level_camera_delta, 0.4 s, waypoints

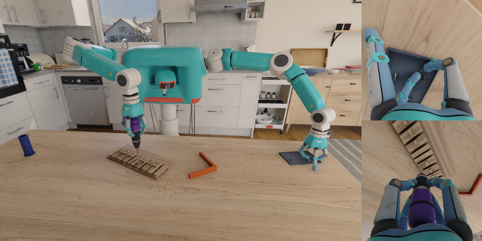R -190 352 703, 1 100 -1, 95 -1 -30, 29, tips 0 -21 123, 20 0 122, 0 21 122, -20 0 122. L 589 532 752, 1 100 -1, 92 -1 -40, 13, tips 0 14 111, 93 0 111, 0 -13 111, -92 0 112. Base. Camera 535, -1 40 92, 100 2 0

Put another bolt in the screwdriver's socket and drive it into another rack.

R500505500500500500485t499523487i474497485m495470481r531497480 L500504501500500500506t500501501i503500497m500495503r496500496 B500500500
